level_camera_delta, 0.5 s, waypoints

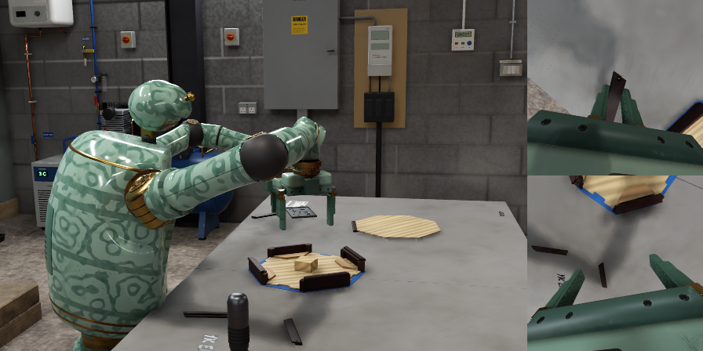R 95 402 1461, -1 100 -1, 96 1 28, 110. L 35 531 2080, 0 100 -1, 49 -1 -87, 21. Base. Camera 1373, 0 19 98, 100 2 0

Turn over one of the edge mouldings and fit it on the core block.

R500500500 L498452400462537477496
